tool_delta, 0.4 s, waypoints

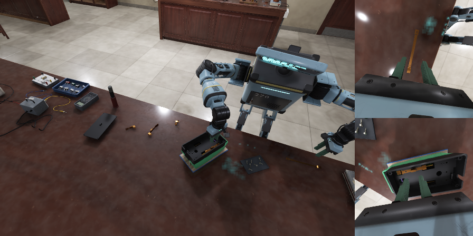R 225 835 643, 0 100 0, -82 0 -57, 26. L 821 871 586, -22 97 9, 34 -1 94, 40. Base. Camera 1009, 1 72 70, 100 -1 0

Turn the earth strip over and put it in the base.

R500500500500500500500 L408501537501474499500
